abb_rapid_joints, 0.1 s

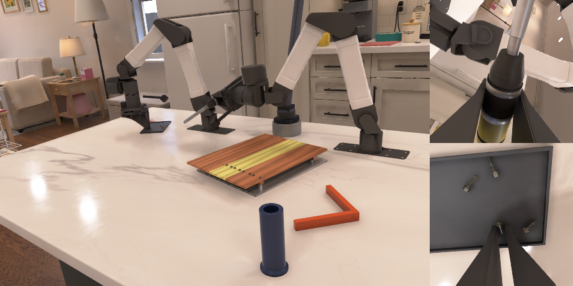R joints -65 13 115 52 90 -13, 162 -545 16, 0 0 -100, 79 61 0, 11. L joints 67 14 136 -57 43 -71, 159 -176 150, -40 -91 -4, 33 -19 93, 31. Camera 1110 585 411, -73 -60 -32, -61 79 -10
T_ROB_R: MoveAbsJ [-65.4,12.6,115.2,52.1,89.8,-13.2], vmax, fine, tool0;
T_ROB_R: g_MoveTo 10.5;
T_ROB_L: MoveAbsJ [66.9,14.0,136.3,-56.6,43.2,-70.7], vmax, fine, tool0;
T_ROB_L: g_MoveTo 31.4;

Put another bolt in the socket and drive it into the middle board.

T_ROB_R: MoveAbsJ [-65.4,12.7,115.2,52.1,89.9,-13.2], vmax, fine, tool0;
T_ROB_R: g_MoveTo 8.4;
T_ROB_L: g_MoveTo 26.5;
